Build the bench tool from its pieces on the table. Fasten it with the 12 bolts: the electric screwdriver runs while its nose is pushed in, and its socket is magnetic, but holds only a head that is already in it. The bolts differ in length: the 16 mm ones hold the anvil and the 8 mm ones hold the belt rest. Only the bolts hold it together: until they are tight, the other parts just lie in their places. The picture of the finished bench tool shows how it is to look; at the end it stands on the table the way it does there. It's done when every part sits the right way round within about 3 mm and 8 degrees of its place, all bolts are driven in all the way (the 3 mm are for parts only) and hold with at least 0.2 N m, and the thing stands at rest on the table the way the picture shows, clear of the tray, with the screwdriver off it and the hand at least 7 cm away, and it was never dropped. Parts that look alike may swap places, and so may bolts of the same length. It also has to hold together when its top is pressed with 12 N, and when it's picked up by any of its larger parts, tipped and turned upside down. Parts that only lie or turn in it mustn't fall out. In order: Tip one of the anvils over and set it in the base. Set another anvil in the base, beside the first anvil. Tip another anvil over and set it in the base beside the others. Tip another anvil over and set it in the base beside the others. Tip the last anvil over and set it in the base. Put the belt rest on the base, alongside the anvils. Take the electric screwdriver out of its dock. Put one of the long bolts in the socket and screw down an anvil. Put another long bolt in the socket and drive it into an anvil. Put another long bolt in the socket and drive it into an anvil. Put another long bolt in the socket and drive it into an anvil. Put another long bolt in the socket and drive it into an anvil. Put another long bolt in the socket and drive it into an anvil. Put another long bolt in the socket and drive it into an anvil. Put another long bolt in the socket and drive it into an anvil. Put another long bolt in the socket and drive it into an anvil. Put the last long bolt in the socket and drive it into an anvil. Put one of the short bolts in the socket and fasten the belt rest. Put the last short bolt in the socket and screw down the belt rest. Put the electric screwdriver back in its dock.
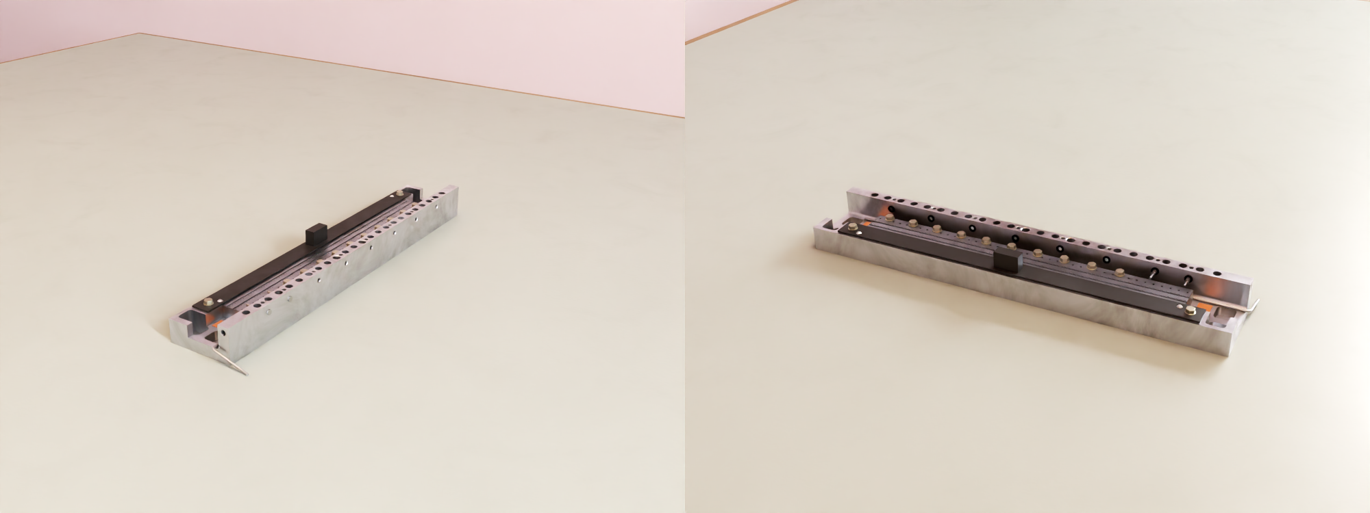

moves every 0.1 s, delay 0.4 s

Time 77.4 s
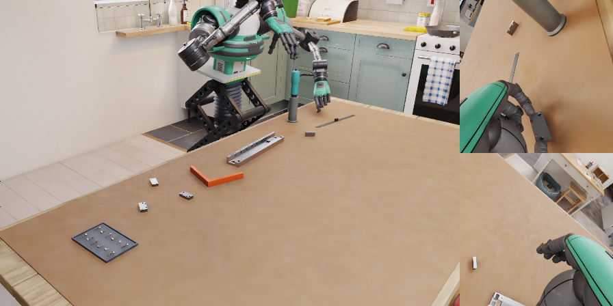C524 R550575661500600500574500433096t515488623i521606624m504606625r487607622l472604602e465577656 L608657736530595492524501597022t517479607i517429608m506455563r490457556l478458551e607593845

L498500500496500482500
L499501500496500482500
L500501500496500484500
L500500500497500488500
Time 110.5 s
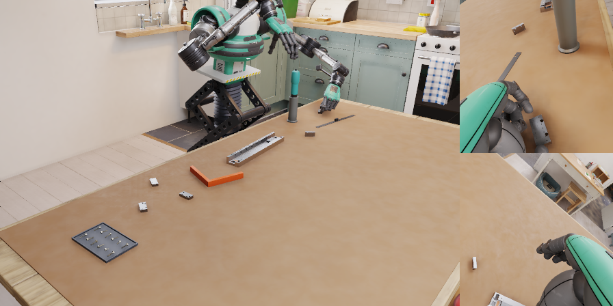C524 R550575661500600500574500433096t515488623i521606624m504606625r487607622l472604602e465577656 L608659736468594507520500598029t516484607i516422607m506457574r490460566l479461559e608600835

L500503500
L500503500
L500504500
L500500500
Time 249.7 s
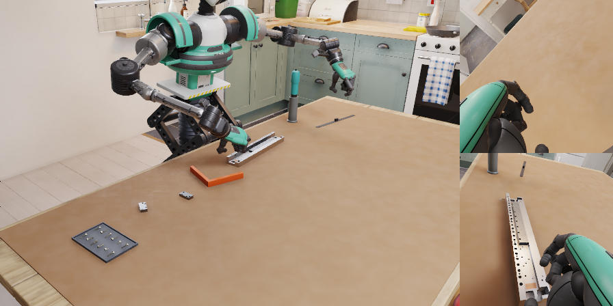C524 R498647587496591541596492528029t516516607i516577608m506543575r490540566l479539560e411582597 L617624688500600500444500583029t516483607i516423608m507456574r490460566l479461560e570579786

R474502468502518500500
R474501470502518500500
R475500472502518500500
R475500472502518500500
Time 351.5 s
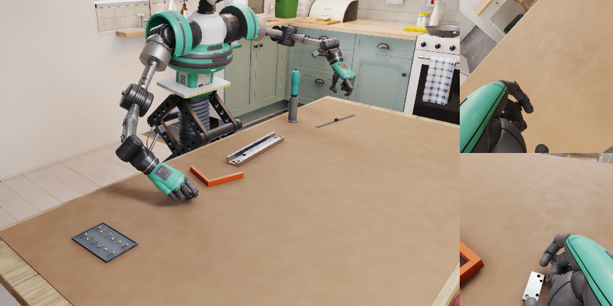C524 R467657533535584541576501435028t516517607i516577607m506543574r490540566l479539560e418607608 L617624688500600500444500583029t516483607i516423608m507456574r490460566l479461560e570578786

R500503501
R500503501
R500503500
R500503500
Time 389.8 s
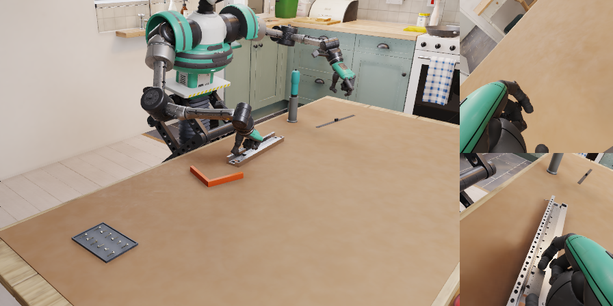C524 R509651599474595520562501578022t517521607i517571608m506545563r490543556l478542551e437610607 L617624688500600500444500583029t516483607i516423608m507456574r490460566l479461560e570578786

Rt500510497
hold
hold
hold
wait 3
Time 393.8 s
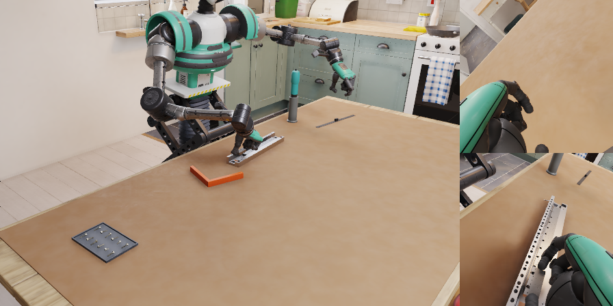C524 R509652599476595520562499579022t517521607i517571608m506545563r490543556l478542551e436610607 L617624688500600500444500583029t516483607i516423608m507456574r490460566l479461560e570578786

R500504501
R500503501
R500503501
R500503501
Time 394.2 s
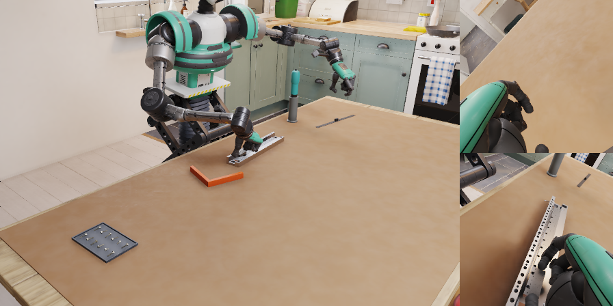C524 R510654600478595522561496579022t517521607i517571608m506545563r490543556l478542551e437611608 L617624688500600500444500583029t516483607i516423608m507456574r490460566l479461560e570578786

R500503501
R500503501
R500499500i501491498
R500499500
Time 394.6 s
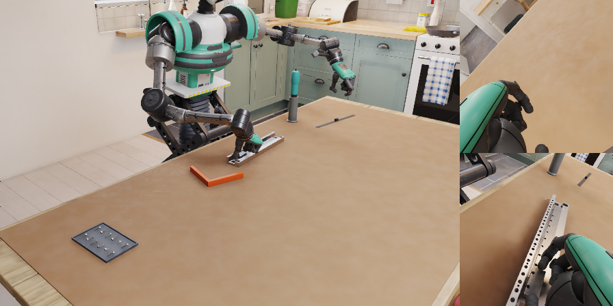C524 R510655600478595522562496579022t517521607i518570607m506545563r490543556l478542551e437611608 L617624688500600500444500583029t516483607i516423608m507456574r490460566l479461560e570578786

hold
hold
hold
hold
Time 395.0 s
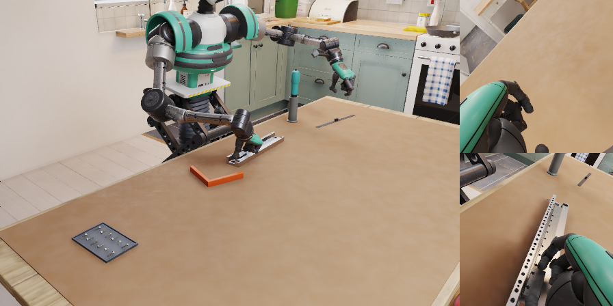C524 R510655600478595522562496579022t517521608i518570608m506545563r490543556l478542551e437611608 L617624688500600500444500583029t516483607i516423608m507456574r490460566l479461560e570578786

Rt501511496
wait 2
Rt500511496
R500499500
R500497500
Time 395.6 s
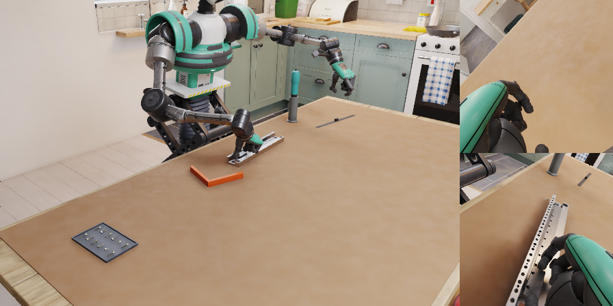C524 R510655600478595522562496579022t517521607i518570608m506545563r490543556l478542551e437611608 L617624688500600500444500583029t516483607i516423608m507456574r490460566l479461560e570578786

R500494500
R500492500i501490496
R500493499t501510496
hold
hold
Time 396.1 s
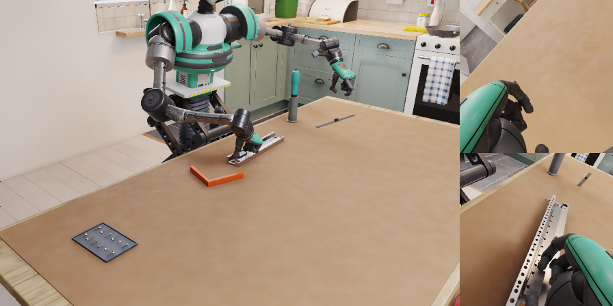C524 R510654600478595522561496579022t516521607i517571608m506545563r490543556l478542551e437611608 L617624688500600500444500583029t516483607i516423608m507456574r490460566l479461560e570578786

hold
hold
hold
hold
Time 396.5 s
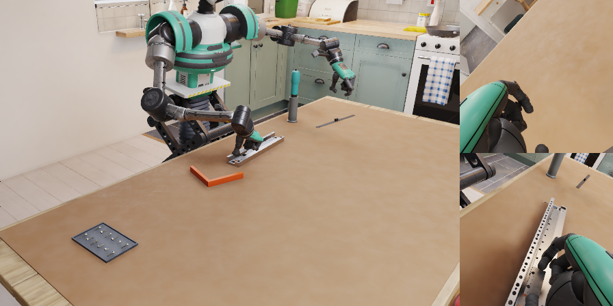C524 R510652600478595522562497579022t517521607i517571608m506545563r490543556l478542551e437611608 L617624688500600500444500583029t516483607i516423608m507456574r490460566l479461560e570578786

hold
hold
Rt500510497
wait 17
Rt499510496
hold
Ri502489495
hold
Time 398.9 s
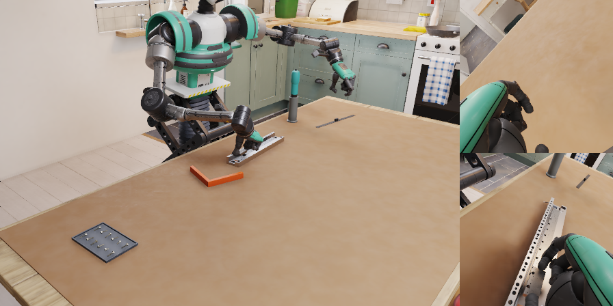C524 R510652600478595522562497579022t517521607i517571608m506545563r490543556l478542551e437611608 L617624688500600500444500583029t516483607i516423608m507456574r490460566l479461560e570578786

hold
hold
hold
hold
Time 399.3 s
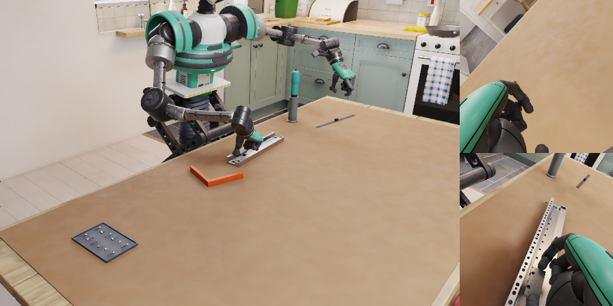C524 R510652600478595522562497579022t516522607i517571608m506545563r490543556l478542551e437611608 L617624688500600500444500583029t516483607i516423608m507456574r490460566l479461560e570578786

hold
Rt501509497
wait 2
Rt500510497
R500500500
R499502499501500499500
R498504499501499499500
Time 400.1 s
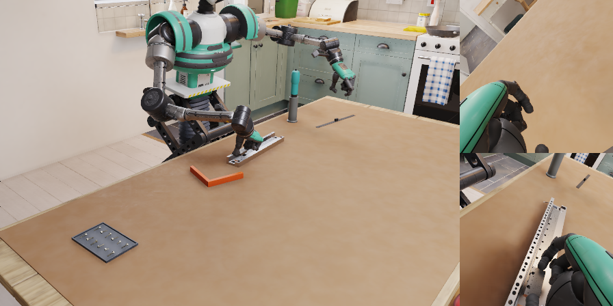C524 R510652600478595522562497579022t516521607i517571608m506545563r490543556l478542551e437611608 L617624688500600500444500583029t516483607i516423608m507456574r490460566l479461560e570578786

R499504499
R500503500
R500503501
R499503501
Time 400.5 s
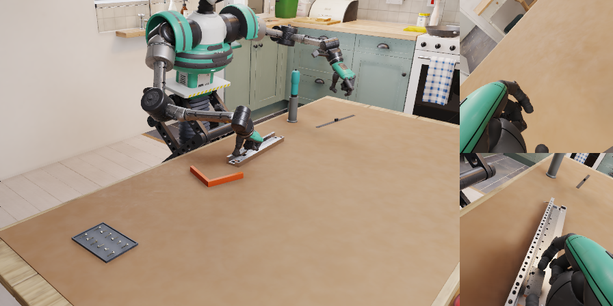C524 R510653599478595522561495579022t516521607i517571608m506545563r490543556l478542551e437611608 L617624688500600500444500583029t516483607i516423608m507456574r490460566l479461560e570578786

R500503501
R501503500
R501503500
R500503500
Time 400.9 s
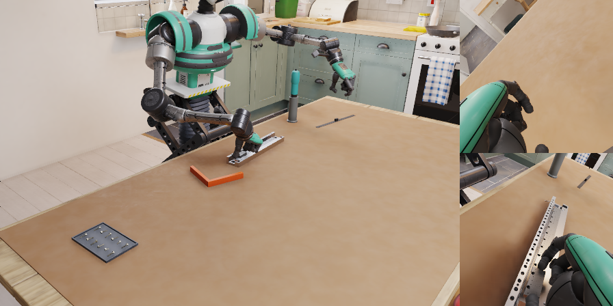C524 R510654599478595522561495579022t516521607i517571608m506545563r490543556l478542551e437611608 L617624688500600500444500583029t516483607i516423608m507456574r490460566l479461560e570578786

R500504500
R499504500
R500500500i501490496
R500499500
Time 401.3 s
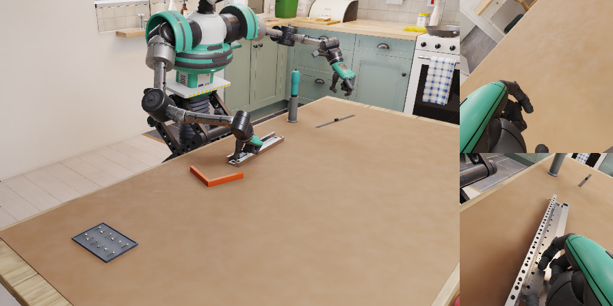C524 R510656599478595522561495579022t516521607i517571608m506545563r490543556l478542551e437612608 L617624688500600500444500583029t516483607i516423608m507456574r490460566l479461560e570578786

hold
hold
hold
hold
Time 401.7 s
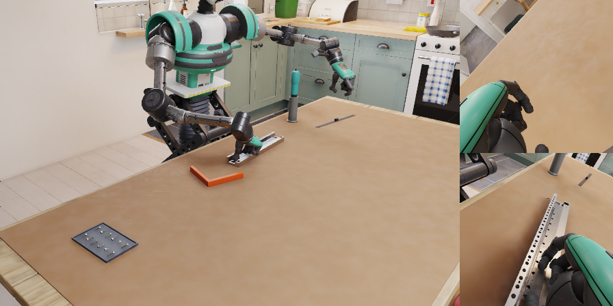C524 R510656599478595522561495579022t516521607i517571608m506545563r490543556l478542551e437612609 L617624688500600500444500583029t516483607i516423608m507456574r490460566l479461560e570578786

hold
hold
hold
hold
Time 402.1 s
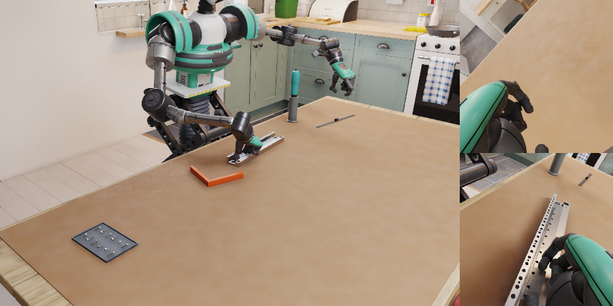C524 R510656599478595522561495579022t516521607i517571608m506545563r490543556l478542551e437612609 L617624688500600500444500583029t516483607i516423608m507456574r490460566l479461560e570578786

Rt500506498i501494498
Rt500501500i500499500
Rt500499500i500501500
Rt500498500i500502500
Rt500497500i500503500
Rt500497500i500503500
Rt499497500i499504500
hold
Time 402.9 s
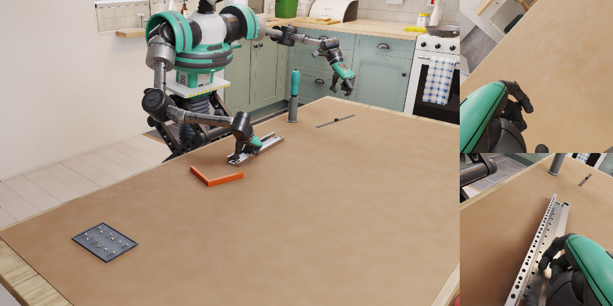C524 R510656599478595522561495579023t516520607i517572608m506545563r490543556l478542551e437612609 L617624688500600500444500583029t516483607i516423608m507456574r490460566l479461560e570578786

Rt500499500
hold
Ri500501500
hold
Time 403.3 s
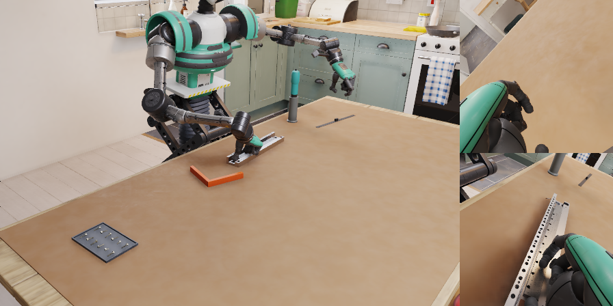C524 R510656599478595522561495579029t515516607i516576608m506545563r490543556l478542551e437612609 L617624688500600500444500583029t516483607i516423608m507456574r490460566l479461560e570578786

hold
hold
hold
hold
hold
hold
hold
hold
hold
Ri500499500
hold
hold
hold
hold
hold
hold
hold
hold
Ri500501500
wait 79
R499497500 L500500501500501500500
R499487499 L500502502500505500500
R499477496500502499500m500499504r500499502l500498502 L500505504500509500500t500499500i500501500
R498472491498508499500m500500506r500498506l500499502 L501508506500513500500
R497473488497514500500m500500506r500499505l500498505 L502509507500517500500t500498499
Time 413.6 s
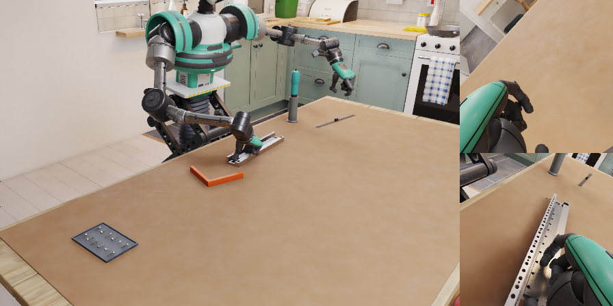C524 R510656599478595522561495579030t516516607i516577608m506545563r490543556l478542551e437611608 L617624688500600500445500583029t516483607i516423608m507456574r490460566l479461560e570578786

R498480487496516500500m500500506r500499503l500500504 L502509507500518500500t500499500i500501500
R499487485496517500500m500499505r500500502l500500502 L501510507499518500500t500499500
R499490485496518500500r500500502l500500502 L501511507499518500500t500497500i500504499m500500499r500500499l500500499
R499490485496518500500r500500502 L501511507500518500500t500494499i500507498m500500497r500500497l500500497
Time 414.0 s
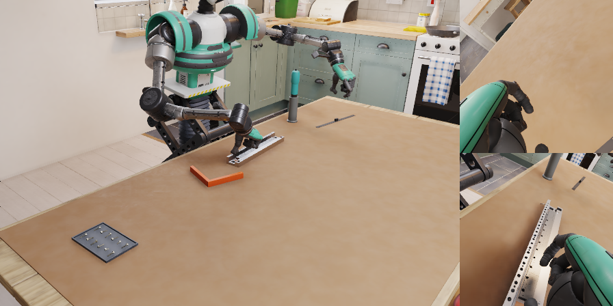C524 R509645596482596522569497572030t516516607i516577608m506545569r490541561l478540554e433609607 L617627691500600500461500592027t516482607i517423608m507456574r490460566l479461560e569578787

R499490485495518500500m500500501r500500502 L501511507500519500500t500490498i501510497
R499490485495517499500r500500502l501500501 L501511508500519500500t501494498i501506498m500500497r500500497l501500497
R499490486496517499500 L501510508500518500500t500504501i499496502m500500503r500500503l500500502
R500489485496518500500r500499501 L502510508500518500500t500506501i499495502
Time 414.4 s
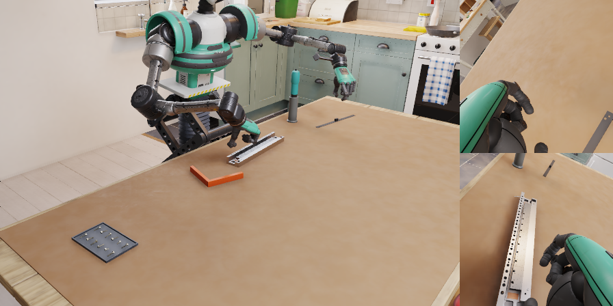C524 R509641590487597520584500554029t516516607i516577608m506544573r490541563l478540557e426608606 L618632693500600499484501599023t516480607i516426607m507456573r490460565l479461559e569580786

R500490485495518500500l500499501 L502510508501518499500t500504501i499496502r500500502l500500502
R499491485495517500500 L502510508501518499500i500500501r500499501l500500501
R498490485495517499500 L501510507500518500500
R498490485495517499500 L501509507500518500500
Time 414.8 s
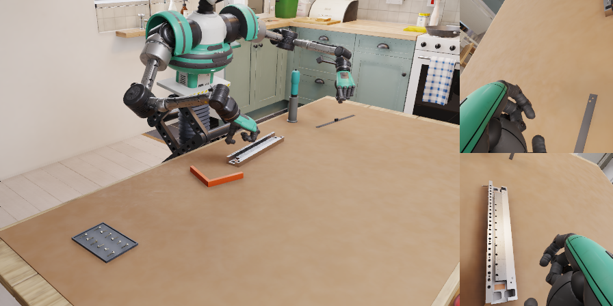C524 R509636583493598516596503527029t516516607i516577608m506544574r490541565l479540558e421606607 L618637697500600499515501599019t517477606i517429607m507456574r490460565l479461559e570585782

R499490485496518500500 L502510507501518500500t500497500i500503499m500500499r500500499
R499491485496518500500 L503510507501518500500t500494499i501506498m500500497r500500497l500500498
R499490486495517500500 L502510507500519500500t501491498i502508497
R499489486495517500500 L502511507500518500500t501494498i501505498m500500497r500500497l501500497
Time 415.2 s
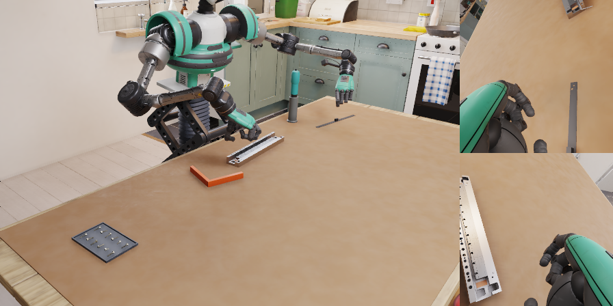C524 R509632576497599510600503501029t516516607i516577608m506544574r490540566l478539559e416605607 L619641700500600499542500591020t517478606i517429608m507456574r490459566l479461559e571589777

R499489486496517500500 L502512507500517500500t500503501i499497501m500500502r499500502l500500502
R499490487496516500500 L501513507501515500500i499495502l500500502
R499493489496512500500 L501516504501510500500r500500502
R499495493497508500500 L501517502501505500500r500500501l500500501
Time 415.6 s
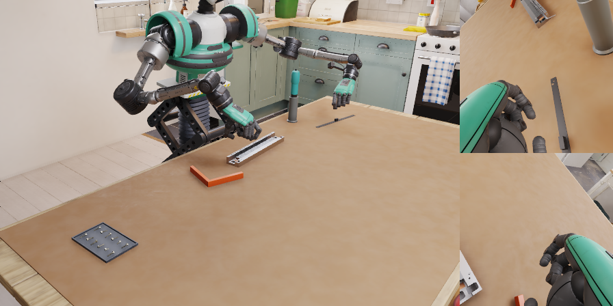C524 R509627569499600504597502474029t516516607i516577608m506544574r490540566l478539559e414603607 L620646703500600499565500576008t518470605i518437605m507456571r491459563l479461557e573592769

L500510501
R500499499
hold
hold
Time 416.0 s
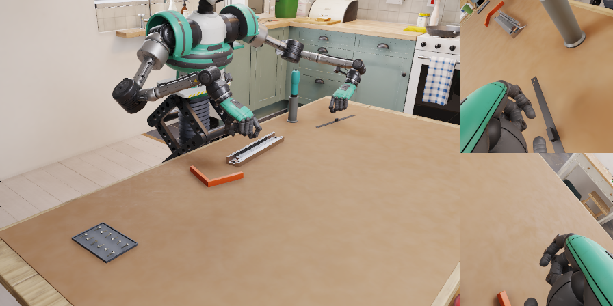C524 R508624564500600499590500456029t516516607i516577608m506544574r490540566l478539559e413603606 L621653705500600500576500565016t517475606i517432607m507456574r490460566l479461559e574594764

hold
hold
hold
hold
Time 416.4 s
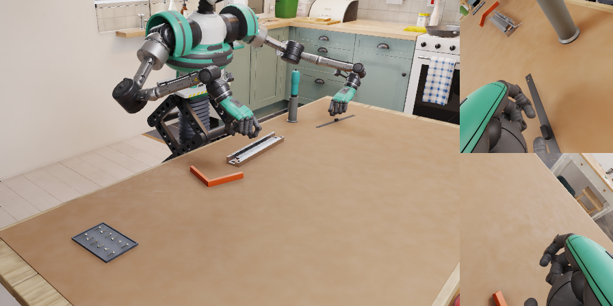C524 R508624564500600499590500456029t516516607i516577608m506544574r490540566l478539559e413603606 L620653705500600500576500565016t517475606i517432607m507456574r490460566l479461560e574594764

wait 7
L500501500
L500504500
L500505500499501500500
L500505500
L500505500
L500506500
L500506500
L500505501
